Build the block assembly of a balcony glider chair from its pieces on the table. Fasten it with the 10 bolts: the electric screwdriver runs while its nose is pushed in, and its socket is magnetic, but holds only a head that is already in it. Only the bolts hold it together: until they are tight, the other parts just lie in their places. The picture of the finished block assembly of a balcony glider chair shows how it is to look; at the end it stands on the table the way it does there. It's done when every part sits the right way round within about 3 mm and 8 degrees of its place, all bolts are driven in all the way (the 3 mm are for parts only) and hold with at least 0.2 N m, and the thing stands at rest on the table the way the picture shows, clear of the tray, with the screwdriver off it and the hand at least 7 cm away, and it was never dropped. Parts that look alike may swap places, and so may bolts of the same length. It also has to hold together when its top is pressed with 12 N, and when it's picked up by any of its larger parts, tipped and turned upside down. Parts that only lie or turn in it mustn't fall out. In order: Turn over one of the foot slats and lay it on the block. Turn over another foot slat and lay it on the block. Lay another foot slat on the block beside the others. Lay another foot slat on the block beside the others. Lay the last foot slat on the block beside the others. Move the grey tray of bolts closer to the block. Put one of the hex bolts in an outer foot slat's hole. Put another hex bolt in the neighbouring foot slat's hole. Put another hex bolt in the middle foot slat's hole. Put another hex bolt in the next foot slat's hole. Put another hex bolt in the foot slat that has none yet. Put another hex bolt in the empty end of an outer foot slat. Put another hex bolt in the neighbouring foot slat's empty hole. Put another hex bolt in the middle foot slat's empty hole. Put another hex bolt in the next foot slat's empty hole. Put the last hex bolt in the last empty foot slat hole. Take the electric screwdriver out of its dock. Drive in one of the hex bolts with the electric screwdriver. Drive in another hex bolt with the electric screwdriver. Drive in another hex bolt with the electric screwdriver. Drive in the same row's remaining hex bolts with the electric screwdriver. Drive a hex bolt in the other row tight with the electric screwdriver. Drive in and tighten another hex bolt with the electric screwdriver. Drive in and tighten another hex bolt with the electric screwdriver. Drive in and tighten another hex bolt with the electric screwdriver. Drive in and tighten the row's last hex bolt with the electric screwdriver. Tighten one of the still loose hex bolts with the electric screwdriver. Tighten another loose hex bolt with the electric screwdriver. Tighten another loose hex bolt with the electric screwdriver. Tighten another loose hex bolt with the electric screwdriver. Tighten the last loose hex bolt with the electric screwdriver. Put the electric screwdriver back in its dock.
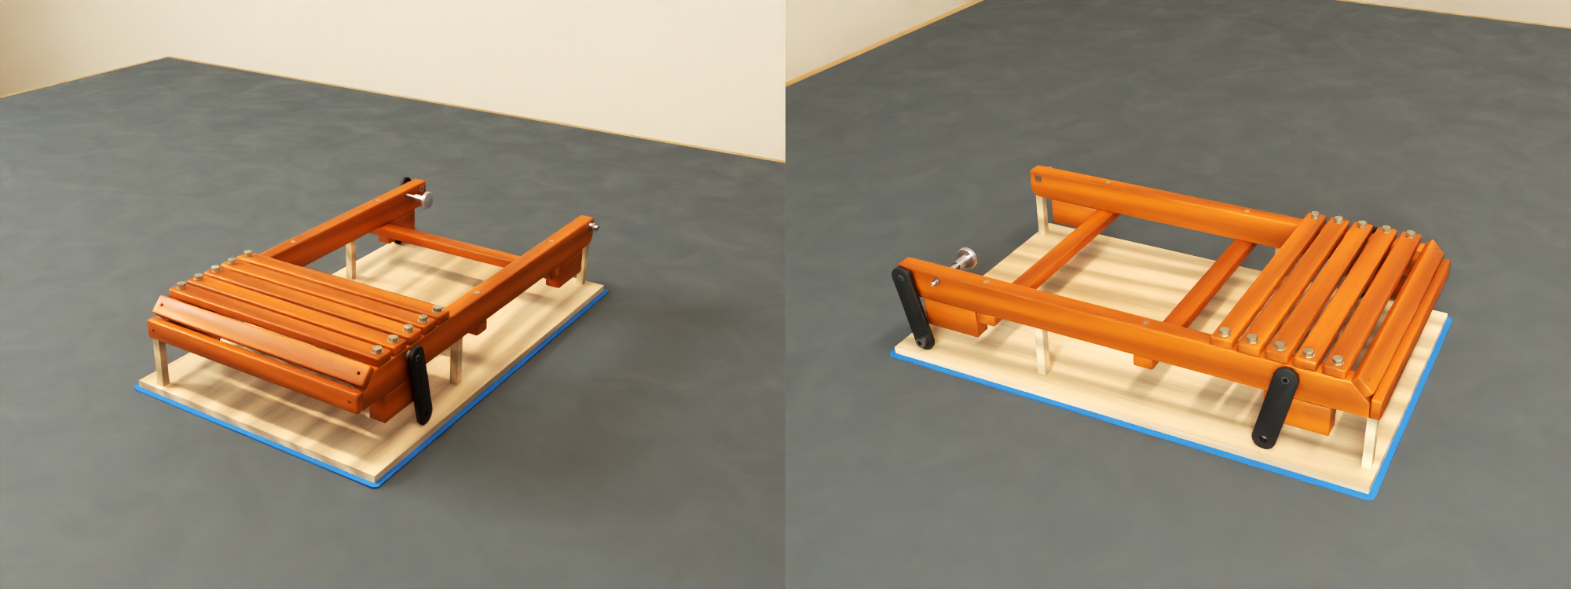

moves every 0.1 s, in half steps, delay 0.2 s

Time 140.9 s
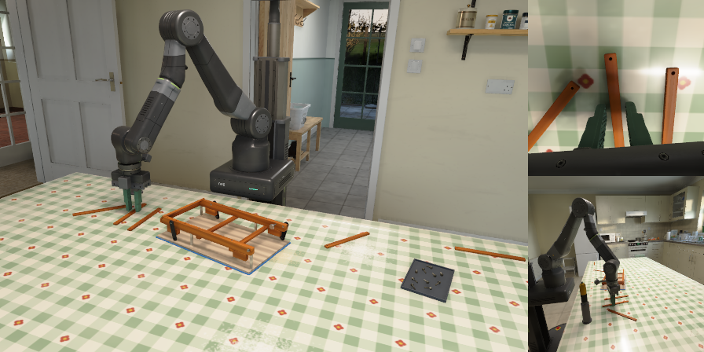C518 R398625533501600500597499476023e439485553

R501502494
hold
hold
R502498500498500500497
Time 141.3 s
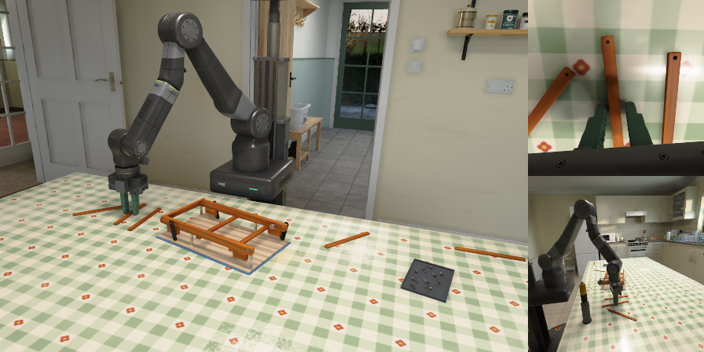C518 R398626530501600500597499476023e439487551

hold
hold
R502498502500500500497
hold
R502498502500500502497
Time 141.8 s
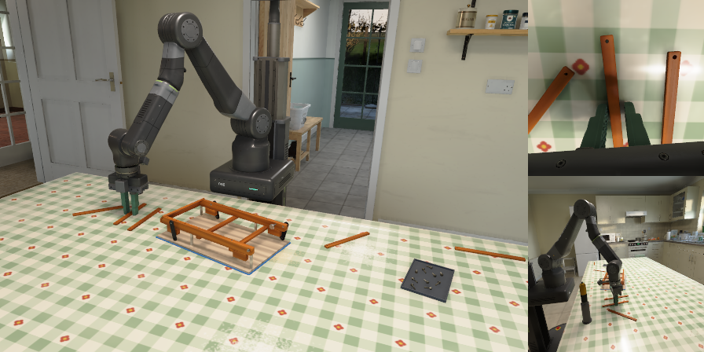C518 R398626529501600499597499476020e439487551

hold
R502498500500500500497
hold
hold
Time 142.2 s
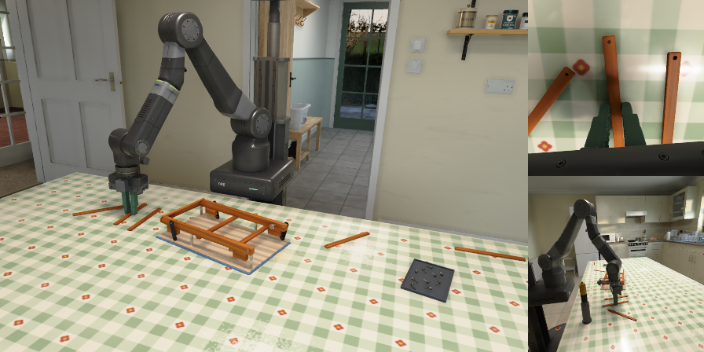C518 R398626530501600499597499476013e439487551

hold
R502500502500500500497
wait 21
R502490500
R502478500
R512460497502502502500
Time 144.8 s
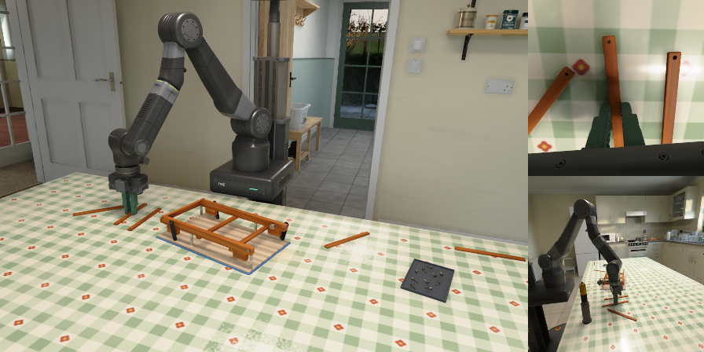C518 R398626530501600499597499476012e439487551

R527442497502506502500
R545430493502508502500
R562428489504510502500
R574432488504512502500
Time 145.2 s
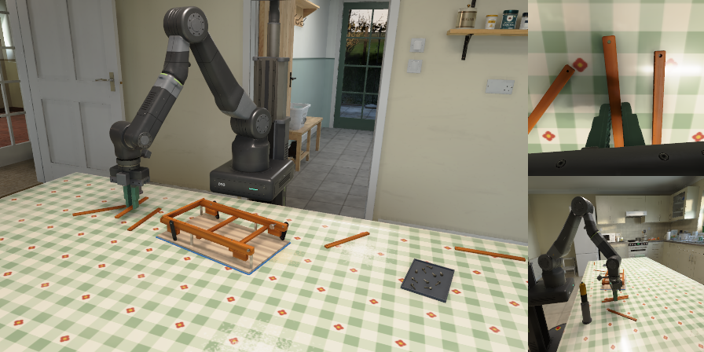C518 R401616529500600500596500473012e448478556

R578436489504514502500
R580442489504516504500
R584450485503516506500
R588460484503516506500
